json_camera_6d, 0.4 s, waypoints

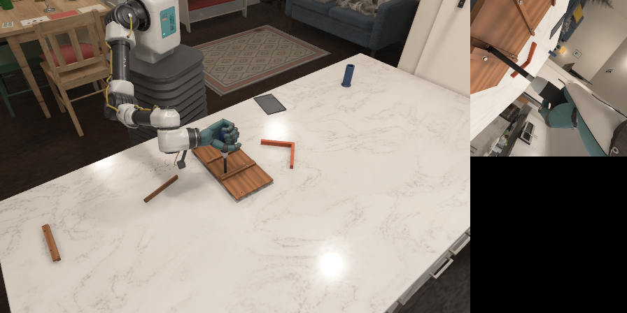R 24 -40 1018, 94 29 -18, 32 -58 75, 0, tips 35 61 104, 20 35 71, 6 34 70, -9 31 65, -24 37 54. Base. Camera 832, -1 -74 -67
{"arm": {"position": [0.024, -0.040, 1.018], "rotation": [-0.113, 0.763, 0.636, 0.322, -0.578, 0.750], "gripper": 0.000, "thumb": [0.035, 0.061, 0.104], "index": [0.020, 0.035, 0.071], "middle": [0.006, 0.034, 0.070], "ring": [-0.009, 0.031, 0.065], "little": [-0.024, 0.037, 0.054]}, "base": [0.000, 0.000, 0.000]}

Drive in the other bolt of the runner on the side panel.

{"arm": {"position": [0.025, -0.036, 1.021], "rotation": [-0.108, 0.766, 0.634, 0.322, -0.576, 0.751], "gripper": 0.000, "thumb": [0.034, 0.063, 0.103], "index": [0.021, 0.045, 0.058], "middle": [0.006, 0.044, 0.058], "ring": [-0.009, 0.041, 0.053], "little": [-0.021, 0.037, 0.054]}, "base": [0.000, 0.000, 0.000]}
